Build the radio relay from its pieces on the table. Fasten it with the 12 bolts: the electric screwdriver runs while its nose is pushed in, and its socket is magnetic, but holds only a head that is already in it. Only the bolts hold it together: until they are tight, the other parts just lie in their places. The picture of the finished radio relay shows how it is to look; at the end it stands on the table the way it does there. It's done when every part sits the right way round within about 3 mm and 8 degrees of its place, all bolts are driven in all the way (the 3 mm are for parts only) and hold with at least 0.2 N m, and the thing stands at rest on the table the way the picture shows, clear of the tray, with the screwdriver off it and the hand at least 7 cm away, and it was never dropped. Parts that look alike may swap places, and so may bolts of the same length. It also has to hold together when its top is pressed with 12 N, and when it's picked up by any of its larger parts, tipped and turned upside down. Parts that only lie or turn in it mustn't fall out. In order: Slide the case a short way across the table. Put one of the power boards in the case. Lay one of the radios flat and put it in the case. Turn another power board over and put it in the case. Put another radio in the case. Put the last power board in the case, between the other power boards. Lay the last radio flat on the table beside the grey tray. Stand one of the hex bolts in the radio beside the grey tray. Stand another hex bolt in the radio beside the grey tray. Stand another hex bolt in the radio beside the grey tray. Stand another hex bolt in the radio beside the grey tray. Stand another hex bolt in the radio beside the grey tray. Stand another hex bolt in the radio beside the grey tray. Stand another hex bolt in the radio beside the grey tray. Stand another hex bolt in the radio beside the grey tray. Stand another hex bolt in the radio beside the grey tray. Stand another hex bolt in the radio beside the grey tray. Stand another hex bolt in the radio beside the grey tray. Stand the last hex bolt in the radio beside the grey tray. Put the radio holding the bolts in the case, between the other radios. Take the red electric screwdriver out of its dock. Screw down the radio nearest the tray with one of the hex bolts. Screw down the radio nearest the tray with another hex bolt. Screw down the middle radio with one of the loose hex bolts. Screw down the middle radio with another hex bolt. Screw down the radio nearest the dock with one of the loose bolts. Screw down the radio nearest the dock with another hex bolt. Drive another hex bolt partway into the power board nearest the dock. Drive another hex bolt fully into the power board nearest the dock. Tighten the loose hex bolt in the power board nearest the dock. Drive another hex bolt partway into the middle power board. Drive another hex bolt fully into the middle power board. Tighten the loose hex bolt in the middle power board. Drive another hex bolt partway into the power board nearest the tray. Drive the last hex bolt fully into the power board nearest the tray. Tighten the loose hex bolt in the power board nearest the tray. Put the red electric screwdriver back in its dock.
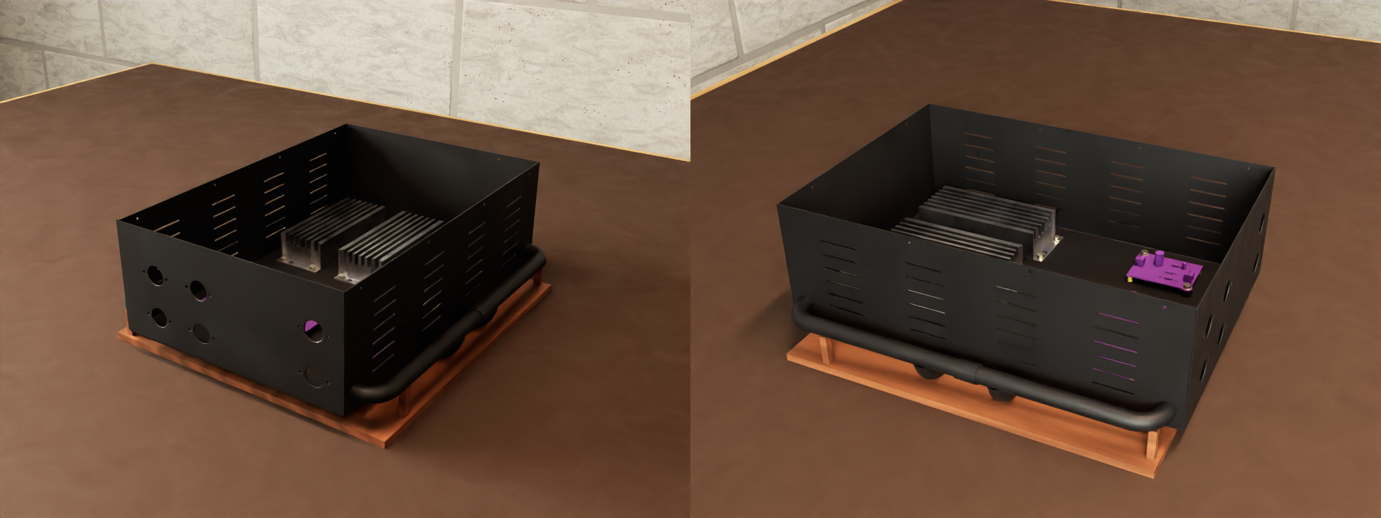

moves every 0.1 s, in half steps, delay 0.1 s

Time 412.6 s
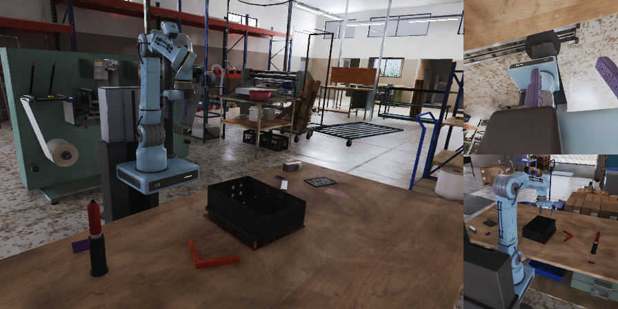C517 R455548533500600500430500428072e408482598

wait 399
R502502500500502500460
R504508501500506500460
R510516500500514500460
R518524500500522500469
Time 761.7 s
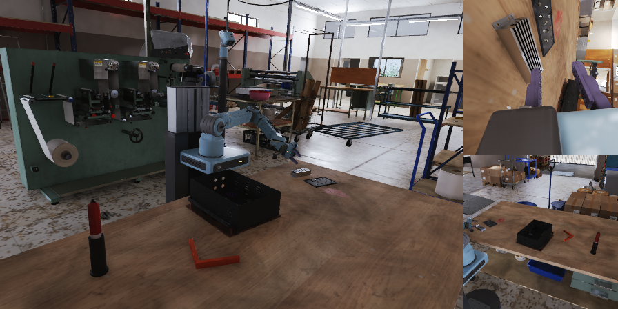C517 R598627651546541421521409465042e537576757

B500524500
B499538500
B499543500
B499539500
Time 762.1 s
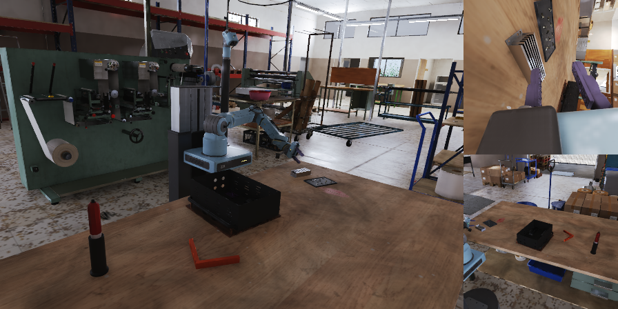C517 R604627658546541421521409465042e543576764

B499525500
B500510500
hold
hold
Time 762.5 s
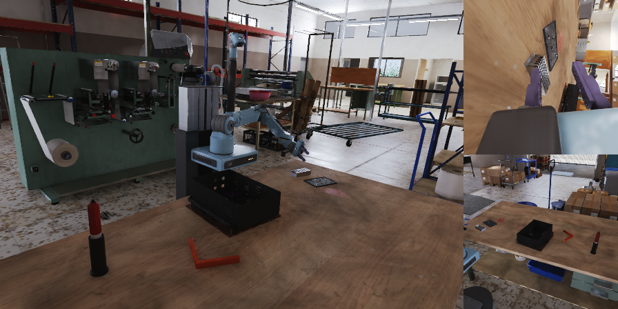C517 R613627666546541421521409465042e551576773

hold
hold
hold
hold
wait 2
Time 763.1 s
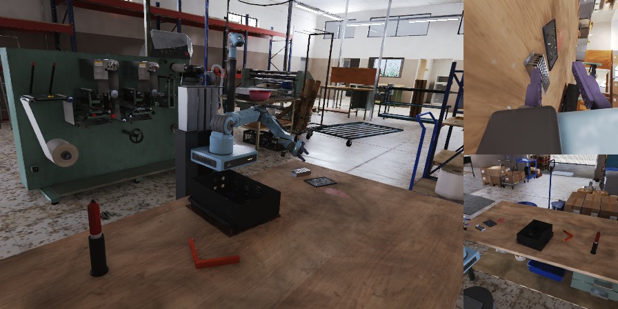C517 R612627666546541421521409465042e551576772

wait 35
R501500496502500500468
R500498488504500503500
R501496474509502508500
R503496456516504511500
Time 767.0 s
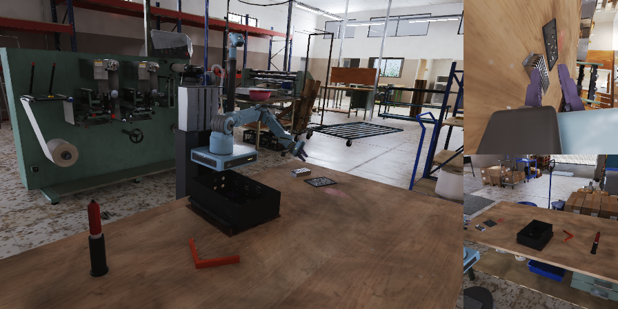C517 R612627664546543422522410463016e552575771

R504496440522506515500
R504494427525506519500
R505490425527506520500
R504490427525504519500
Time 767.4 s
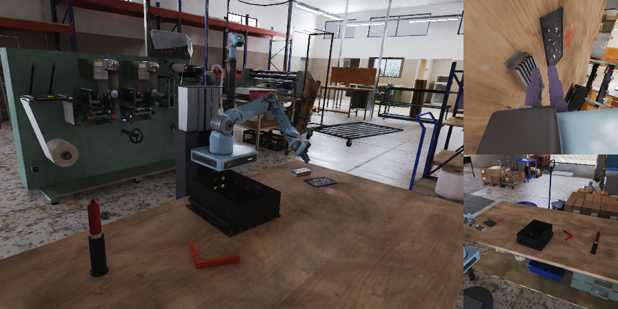C517 R613626650536560429531420448010e565553753

R503490433523504519500
R504490440521504516500
R505490444520504514500
R504490448518504514500
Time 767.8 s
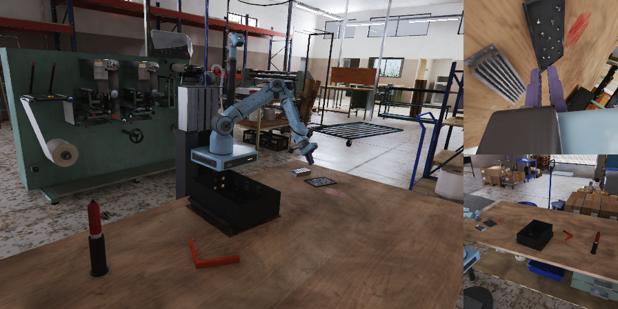C517 R614624636525575439539435435010e570529719

R505490446517502516500e480452357
R503492445519502516500e479468369
R504492442521502516500
R503492433523502519500e479498380
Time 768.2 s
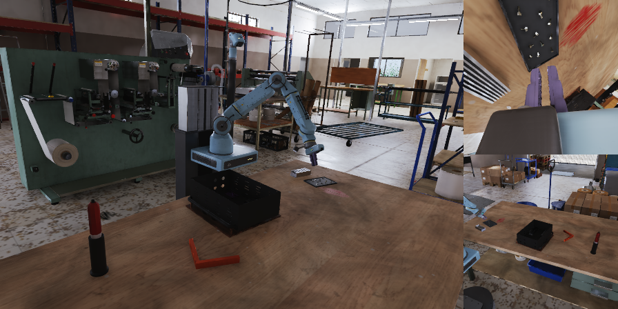C517 R615622624514585450544449426010e566518688

R502490427524504521500
R502490427526502522500
R503486423526502522500
R505486422526502524500
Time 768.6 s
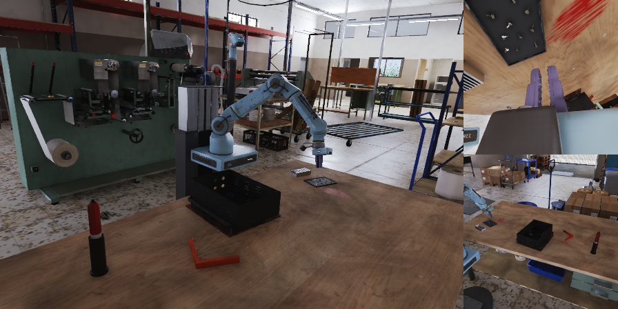C517 R615619608499594466548471418010e562520663

R507486426526500524500
R502488437523500519500
R500490449517500516500
R501494464512500511500
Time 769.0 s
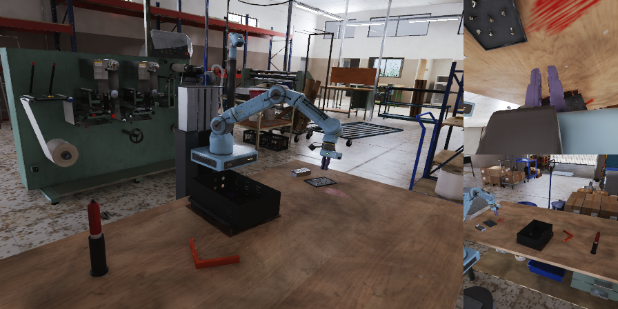C517 R617616593483597483551494414010e563532646

R500498478507500505500
hold
hold
hold
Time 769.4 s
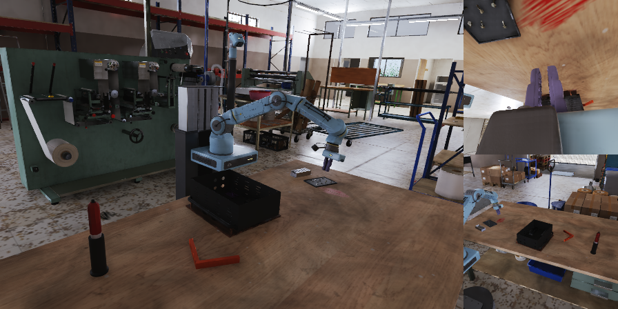C517 R617616589480597488551500414010e564539641

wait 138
R503502505
R505508513502496498500
R513518529505490495500
R520526543505486493500
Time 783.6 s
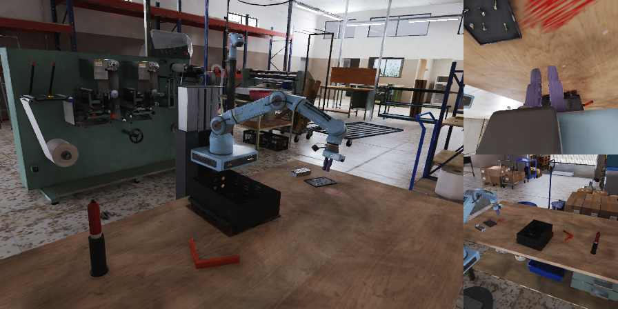C517 R617617591480597488552500415010e565539641

R527534558506482491500
R531542567509478487500
R533544572511476486500
R533542572513476488500
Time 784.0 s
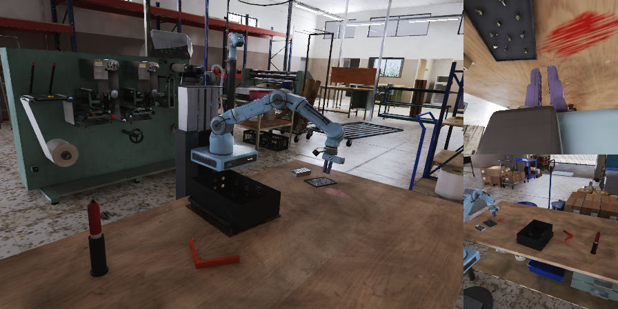C517 R623624603488599491563500422010e565537644

R529538567510478490500
R524532556510482492500
R516524542507486493500
R509514524505492495500
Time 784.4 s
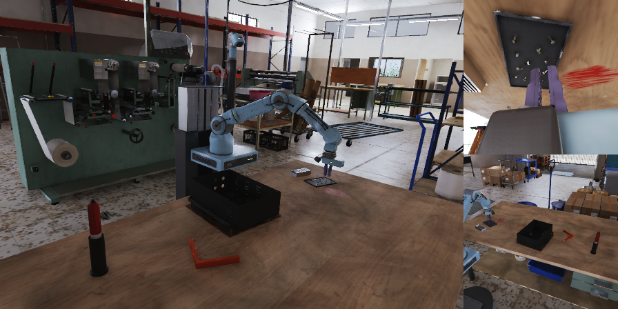C517 R629632617497600498575501434010e567538645

R504506511
hold
hold
R500500500
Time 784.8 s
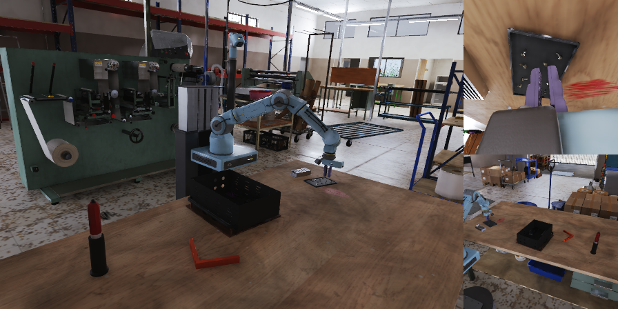C517 R630634620499600500577501436010e567539645

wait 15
R500504500
R500514498500504500500
R501522496500506500500
R502522498
R502518498500502500500
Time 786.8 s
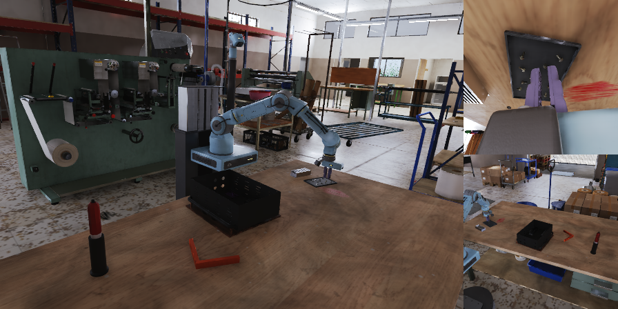C517 R630637620499600500576501435010e567540645

R500516498
R500514500
R500508500
R500506500
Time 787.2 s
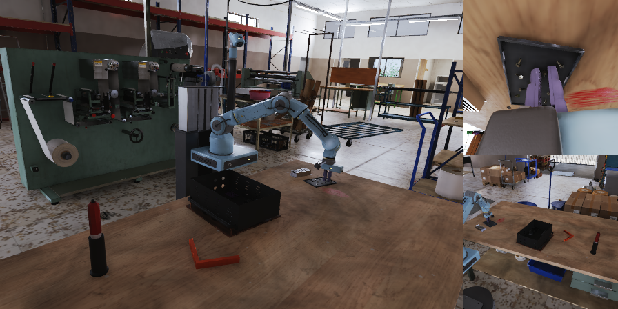C517 R631641620499600500575501434010e569543644

hold
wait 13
R498500500
hold
R500498500
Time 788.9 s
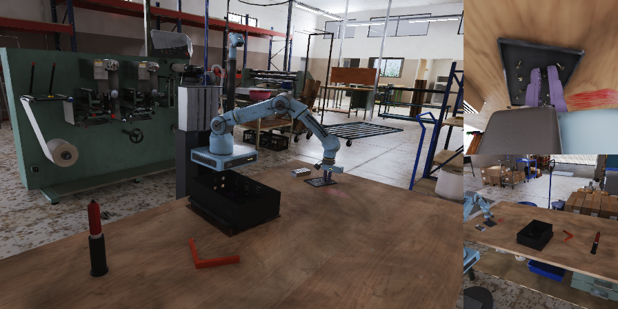C517 R631641620499600500575501434010e569543644

R500498500500502500497
hold
hold
hold
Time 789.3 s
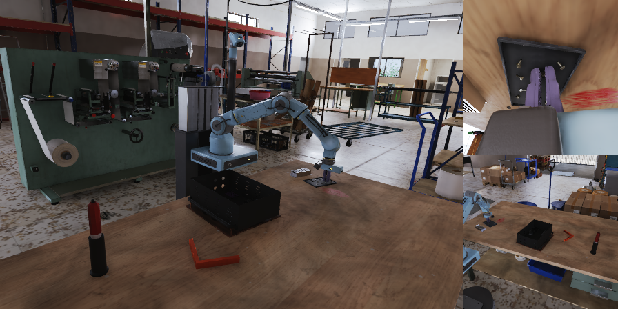C517 R630641620499600500575501433006e568543644

R500500500500500500497
hold
hold
hold
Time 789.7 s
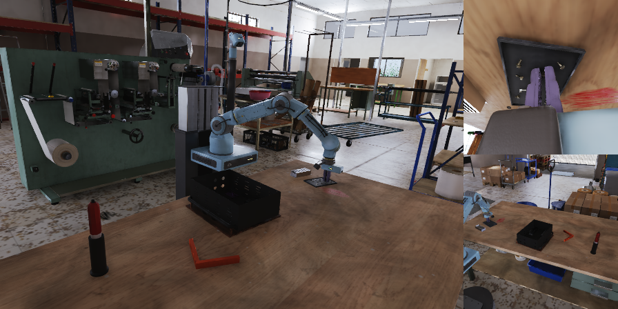C517 R630641620499600500575501433006e568543644

hold
Re496500491
hold
hold
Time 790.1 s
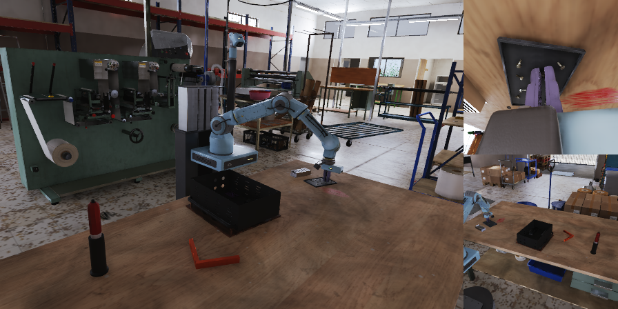C517 R631641620499600500575501433006e568543644

hold
R502500500
hold
hold
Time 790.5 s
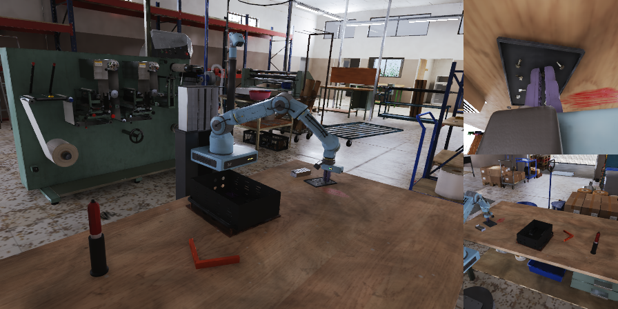C517 R631641620499600500575501433006e568543643

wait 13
R500496500
R500486500
R493476505500502498500
R475470513505508493500
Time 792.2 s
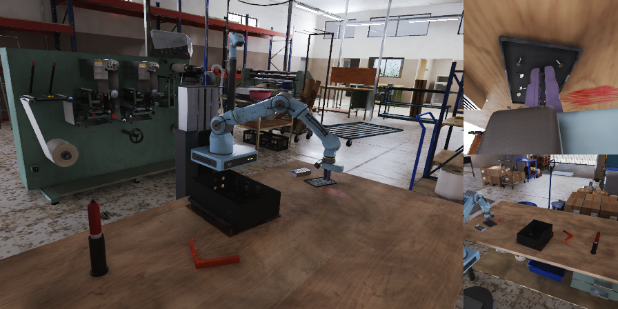C517 R630639620499600500574501433006e568542643

R455470524513514488500
R437476530516518483500
R428480535518522479500
R426480534518522479500
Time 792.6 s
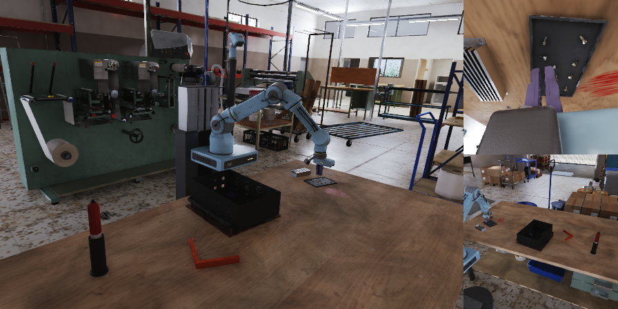C517 R620633626510599509567500425006e558530641

R426480532516522479500
R426480532515522478500
R431480531514522480500
R442486527512518482500
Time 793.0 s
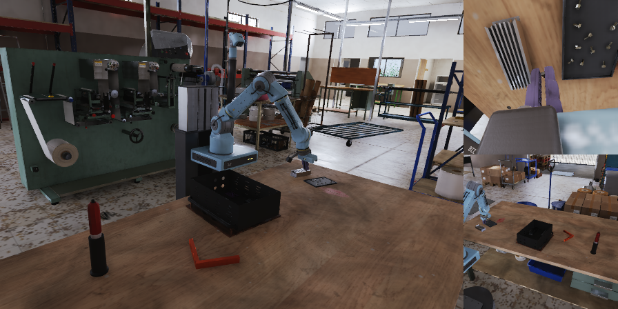C517 R604629633528594517553499415006e541518634

R457494520509512485500
R478508510505506493500
R493516503502502498500
R500514502
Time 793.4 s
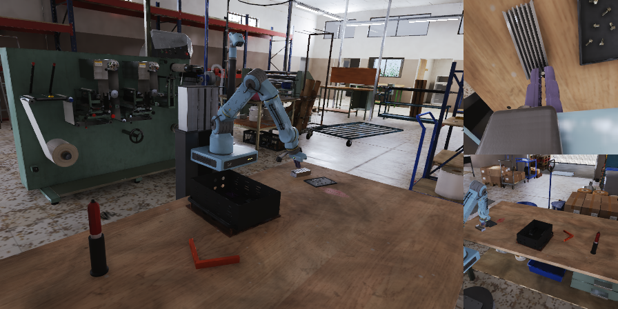C517 R596628636538591519546499411006e529515628

R500508500
hold
hold
hold
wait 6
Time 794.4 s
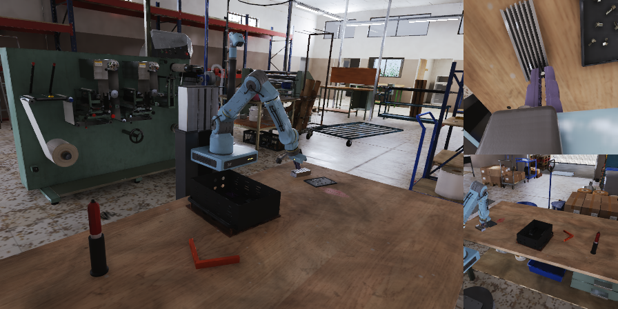C517 R596630636538591519546500411006e530517627

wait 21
R500500500500502500500
R502500502500506500500
R502500502500510500500
R504502501500512500500
R504502501500516500500
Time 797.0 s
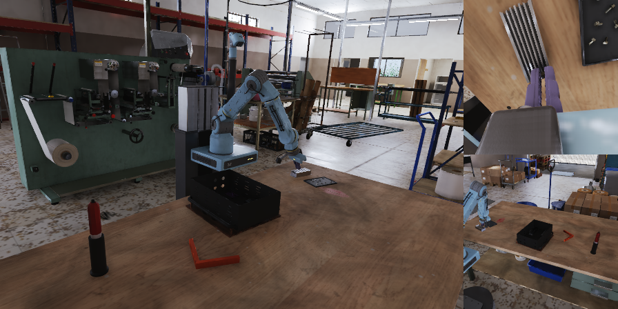C517 R596630637538591517542500409006e531516628

R504500503500516500500
R504500503500516500500
R504502501500516500500
R504500501500516500500
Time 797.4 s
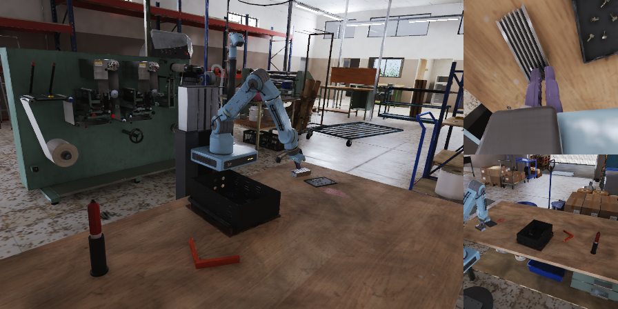C517 R597630637540591513531500405006e532515631

R504500501500518500500
R504500501500518500500
R504500503500516500500
R504500503500516500500
